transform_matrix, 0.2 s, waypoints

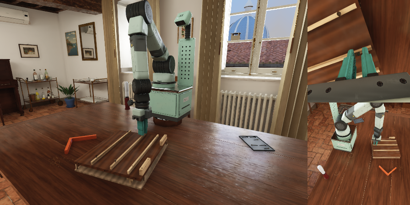R 343 60 70, 0 0 -100, -100 -4 0, 17. Camera 928 534 406, -80 -55 -24, -57 82 -1
matrix: 0.037 -0.999 0.004 0.343 -0.999 -0.037 0.002 0.060 -0.002 -0.004 -1.000 0.070; gripper: 0.017

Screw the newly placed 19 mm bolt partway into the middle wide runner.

matrix: 0.145 -0.989 0.004 0.343 -0.989 -0.145 0.002 0.060 -0.001 -0.004 -1.000 0.069
